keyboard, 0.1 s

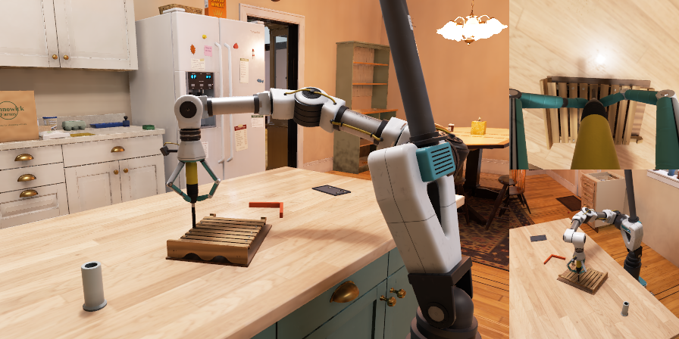R -183 342 1121, 1 100 1, 66 -1 75, 20, tips 0 -17 166, 16 7 166, -13 7 166. Base. Camera 446, 0 20 98, 100 1 0

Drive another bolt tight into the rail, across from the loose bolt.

> x15
